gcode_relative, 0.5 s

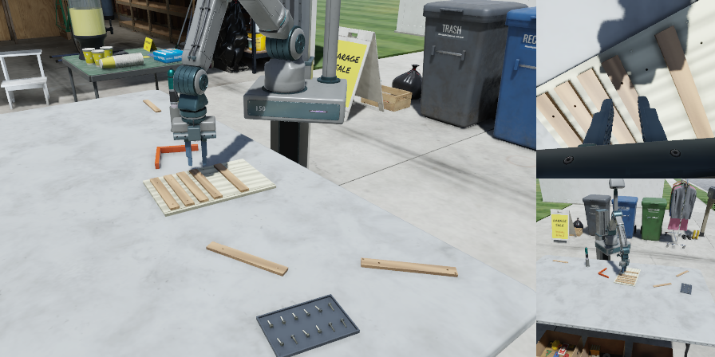R 556 -169 63, -3 -1 -100, -30 95 0, 27. Base. Camera 1607 221 556, -88 -16 -44, -18 98 0

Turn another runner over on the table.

G91 G1 X-26.6 Y-58.7 Z1.7 A-0.8 B2.6 C-29.8 S27.3
